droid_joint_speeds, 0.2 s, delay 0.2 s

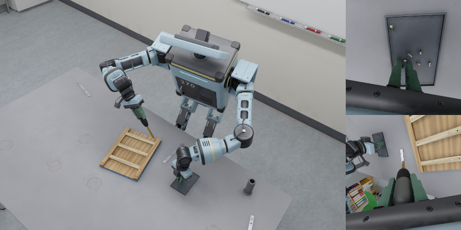R joints 97 46 -55 108 -80 85 60, 482 -137 1016, -1 55 -84, 0 -84 -55, 31. L joints 101 28 -93 78 -101 77 -150, 569 167 775, 0 0 -100, 36 93 -1, 10. Torso joints 409. Base. Camera 1486 517 2212, -65 -30 -70, -48 87 7

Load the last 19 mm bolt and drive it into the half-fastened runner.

[0.00, 0.00, 0.00, 0.01, 0.00, 0.00, 0.01, 1.00, 0.00, 0.00, 0.00, 0.00, 0.00, 0.00, 0.00, 0.91, 0.000, 0.000, 0.000, 0.00]
